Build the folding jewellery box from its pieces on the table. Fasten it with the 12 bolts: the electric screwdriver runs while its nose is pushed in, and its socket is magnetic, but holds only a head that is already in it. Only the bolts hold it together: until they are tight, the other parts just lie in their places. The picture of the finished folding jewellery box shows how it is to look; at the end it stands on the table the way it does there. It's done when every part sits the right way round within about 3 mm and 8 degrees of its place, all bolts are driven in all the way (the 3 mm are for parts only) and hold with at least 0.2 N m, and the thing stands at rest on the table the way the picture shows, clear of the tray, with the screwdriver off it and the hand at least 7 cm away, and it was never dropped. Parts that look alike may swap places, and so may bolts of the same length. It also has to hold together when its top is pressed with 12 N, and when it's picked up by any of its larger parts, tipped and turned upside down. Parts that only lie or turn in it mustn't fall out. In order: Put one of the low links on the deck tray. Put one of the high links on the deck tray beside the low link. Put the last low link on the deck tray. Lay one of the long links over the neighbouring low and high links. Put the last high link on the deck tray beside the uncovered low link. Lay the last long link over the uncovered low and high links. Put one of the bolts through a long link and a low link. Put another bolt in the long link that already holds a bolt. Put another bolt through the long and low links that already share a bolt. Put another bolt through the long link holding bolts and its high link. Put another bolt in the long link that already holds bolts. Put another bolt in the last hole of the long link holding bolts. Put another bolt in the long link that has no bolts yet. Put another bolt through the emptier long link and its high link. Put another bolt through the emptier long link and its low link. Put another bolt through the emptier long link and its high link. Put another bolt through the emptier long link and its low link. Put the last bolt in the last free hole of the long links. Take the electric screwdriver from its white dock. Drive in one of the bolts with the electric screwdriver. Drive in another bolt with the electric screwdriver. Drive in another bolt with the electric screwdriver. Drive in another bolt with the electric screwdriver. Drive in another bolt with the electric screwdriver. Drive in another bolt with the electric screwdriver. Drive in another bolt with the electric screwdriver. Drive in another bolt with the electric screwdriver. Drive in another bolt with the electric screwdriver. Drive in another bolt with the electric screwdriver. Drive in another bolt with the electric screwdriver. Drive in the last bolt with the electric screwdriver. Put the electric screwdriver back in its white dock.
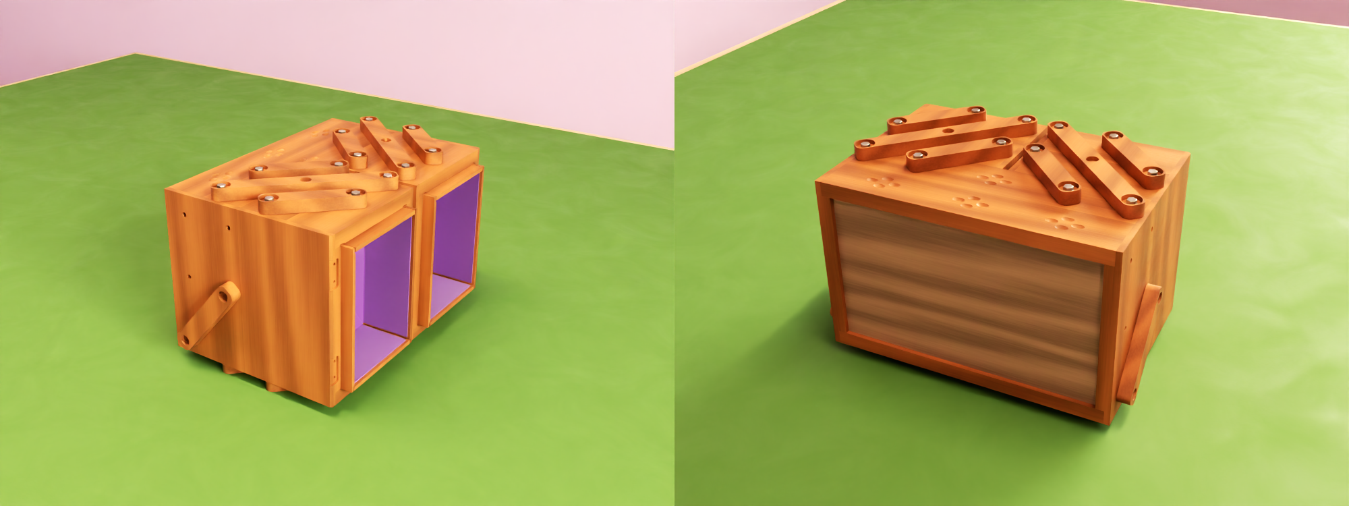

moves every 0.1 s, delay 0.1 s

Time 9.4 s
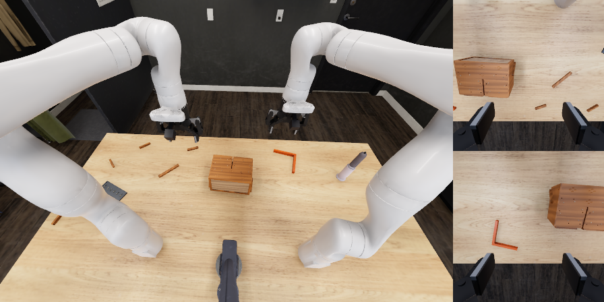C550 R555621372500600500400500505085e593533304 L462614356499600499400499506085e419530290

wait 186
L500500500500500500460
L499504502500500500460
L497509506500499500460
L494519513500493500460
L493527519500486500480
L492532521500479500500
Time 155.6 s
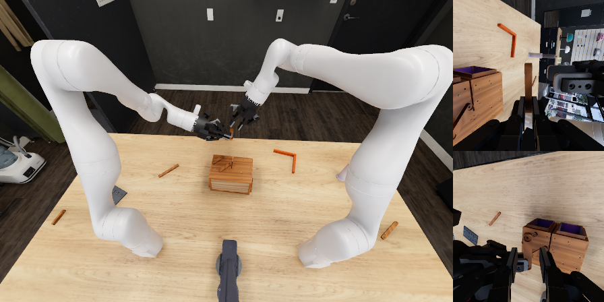C550 R510629392458591502591542495030e575538320 L502636383591542495542409498008e423541338

R495511498
R493514498
R493513500
R494511499
R496507500
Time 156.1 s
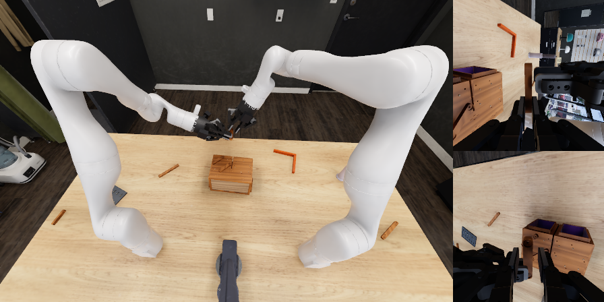C550 R507635391458591502591542495026e574539322 L502636383591542495542409498008e423541338

hold
hold
R500500500500501500474
hold
R500500500500500500500
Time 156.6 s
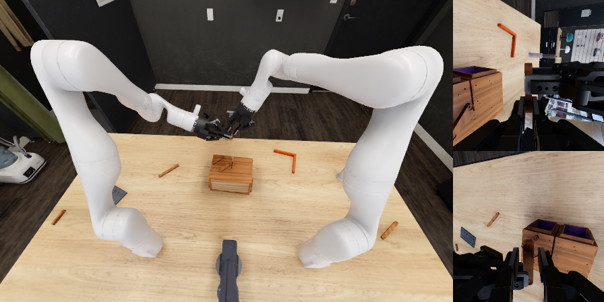C550 R506636391458591502591542495026e573539322 L502636383591542495542409498008e423541338

hold
hold
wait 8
L500500500500500500514
L500500500500500500510
hold
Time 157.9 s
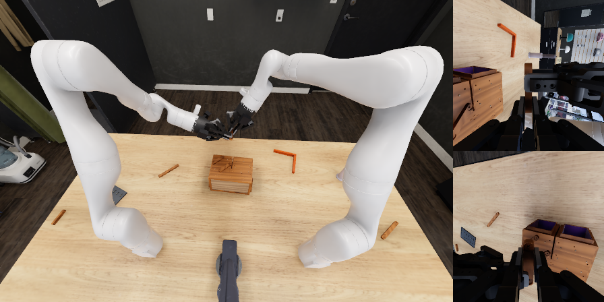C550 R506636391458591502591542495013e573539322 L502636383591542495542409498009e423541338

hold
hold
hold
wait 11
L497499500
L492497500500500500540
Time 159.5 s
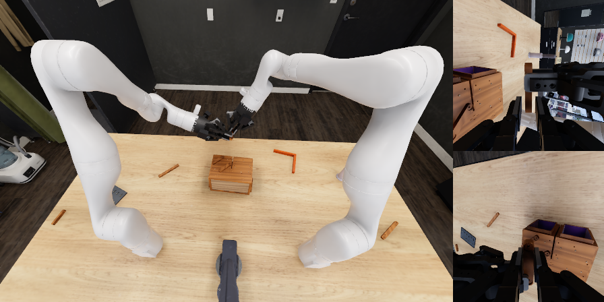C550 R506636391458591502591542495013e573539322 L502636383591542495542409498018e423541338

L488496501500497494540
L488497500500494487540
L492501500500492483540
L498502499500492481540
L501504499500492481525
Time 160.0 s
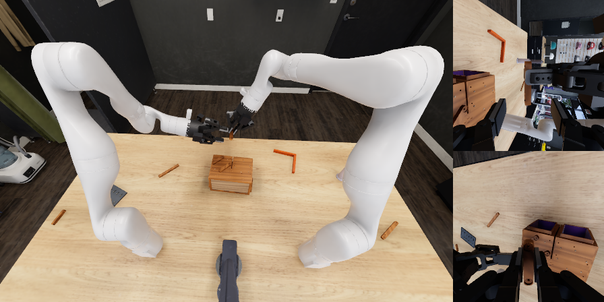C550 R506636391458591502591542495013e573539322 L498635383598521504521402501066e416546347

L502504499500491481500
L503504500500491481500e495542550
L504505499500492481500
L504506500500493483500
L503506500500494486500
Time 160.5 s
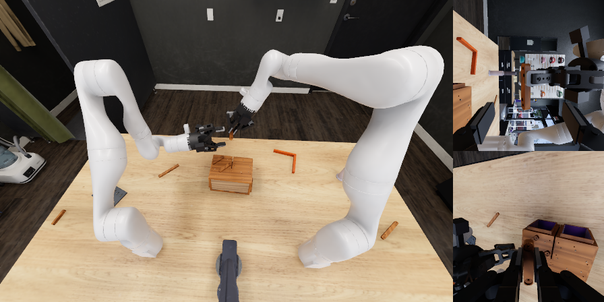C550 R506636391458591502591542495013e573539322 L499637383598490519489401501085e412567370

L502503500500497492500
hold
L500500500500500499500
hold
hold
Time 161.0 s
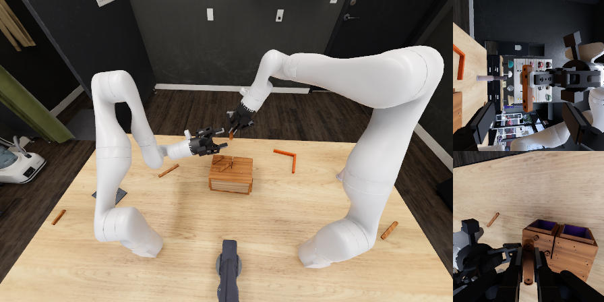C550 R506636391458591502591542495013e573539322 L499638383596483522482402501085e412574376

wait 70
R500501499 L497500499500500500460
R502503498 L492501498500500500460
R504506496501497498500 L483505496500500501460
R508510494503494496500 L474510493501500504467
R510515491504491494500 L467515491504500510500
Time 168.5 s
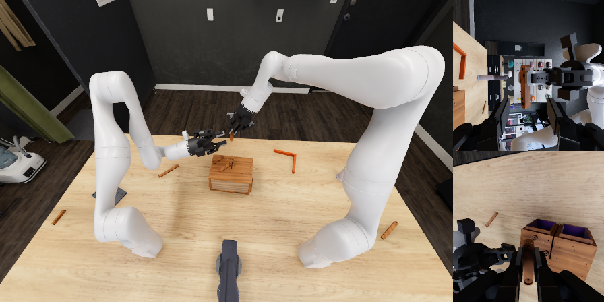C550 R507638390459591502591541498013e573538321 L494639381596484522483401501036e407575376

R511518490505487492500 L466519490507500517500
R512518489505485490500 L469521490509500523500
R513518488505484489500 L472521491509501526500
R513518487504484488500 L474520492510503527500
R513517487503484489500 L473519493509504527500
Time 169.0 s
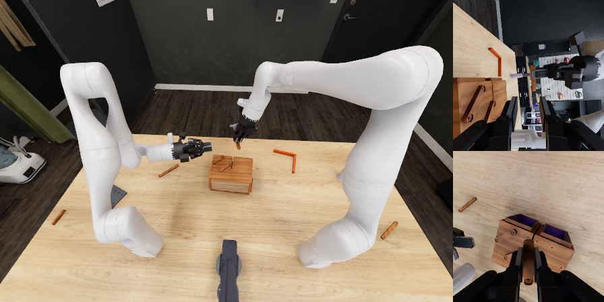C550 R514647384474597501594525525013e571538320 L478650376596515522518403487030e405556359

R512517487503484489500 L473519492509505527500
R511519489502483489500 L474519493509506527500
R509520489502483489500 L475519492508508527500
R511523490501484489500 L473518492507509527500
R509521491501488492500 L472518492507510526500
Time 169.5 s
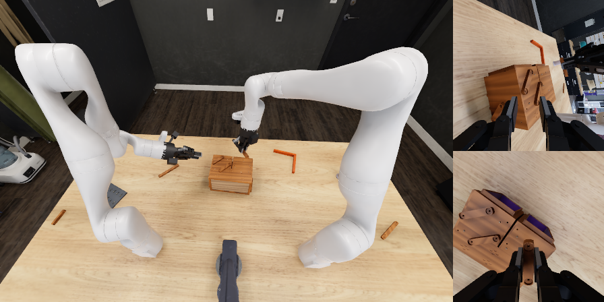C550 R520658378493600500585505553013e566540322 L464660372582554518557424468030e414540336

R507518492500493495500 L471519493506510526500
R503515494 L471519492505511526500
R501512498 L471518492504512526500
R500509500 L472518493503513525500
R500505501 L473517494502512524500
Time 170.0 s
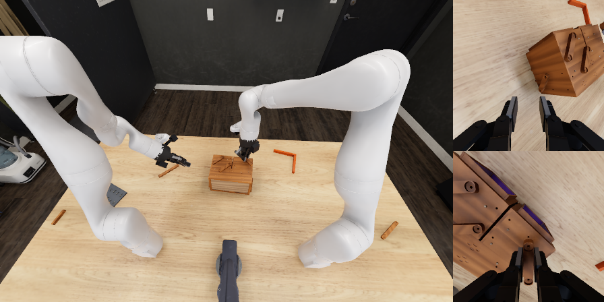C550 R522666375500600501580500561013e564541324 L449670367554584511575458449030e421534321

R500503501 L475515494501512522500
L477513495501512521500
L478512495500512520500
L478512494499512520500
L476514494498511519500
